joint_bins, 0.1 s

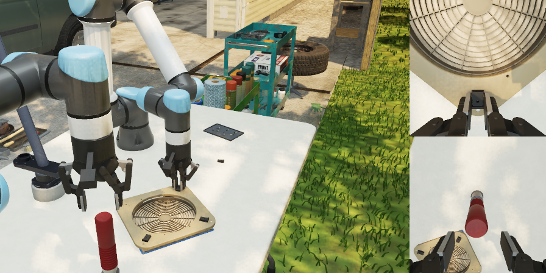R joints 2 -15 113 98 90 62, 434 -276 275, 0 -1 -100, -87 -50 0, 59. L joints 21 6 132 137 90 117, 392 148 56, 0 0 -100, -99 -10 0, 15. Camera 871 -792 732, -35 83 -44, 92 39 1

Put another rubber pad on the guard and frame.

128 128 128 128 128 128 173 128 128 128 128 128 128 0
